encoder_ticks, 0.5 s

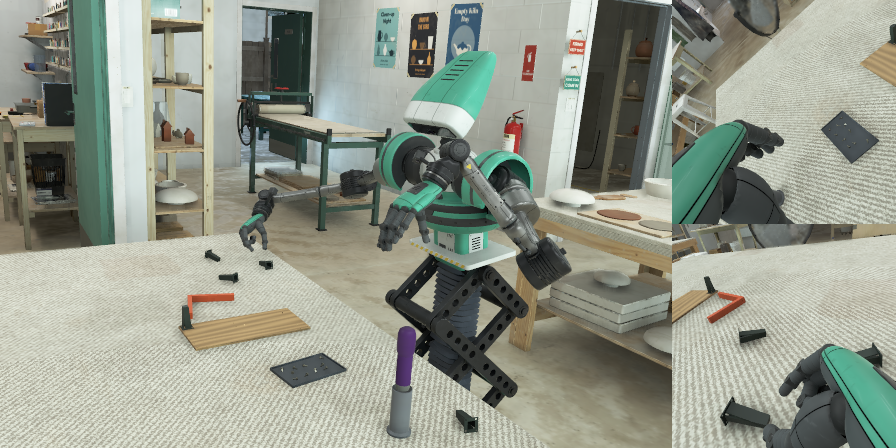R joints 6 65 3 59 125 -72 -34, 434 -514 54, -4 71 -70, 100 6 0, 20, tips 15 22 124, 15 71 125, 7 44 74, -10 40 66, -21 39 59. L joints 37 58 8 124 63 -106 26, 445 341 316, 0 0 -100, -100 0 0, 96, tips 15 12 123, 21 -106 124, 4 -106 125, -13 -107 122, -28 -104 102. Torso joints 230. Base. Camera 1231 1398 686, -48 -84 -25, -87 49 5
2120,2782,2081,2716,3470,1227,1667,20,15,22,124,15,71,125,7,44,74,-10,40,66,-21,39,59,2469,2710,2140,3464,2760,840,2343,96,15,12,123,21,-106,124,4,-106,125,-13,-107,122,-28,-104,102,230,0,0,2048

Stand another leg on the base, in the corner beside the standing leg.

2077,2740,2085,2763,3454,1287,1663,19,15,23,124,15,71,125,7,44,75,-10,40,65,-21,39,59,2469,2710,2140,3464,2760,840,2343,96,15,12,123,21,-106,124,4,-106,125,-13,-107,122,-28,-104,102,230,0,0,2048
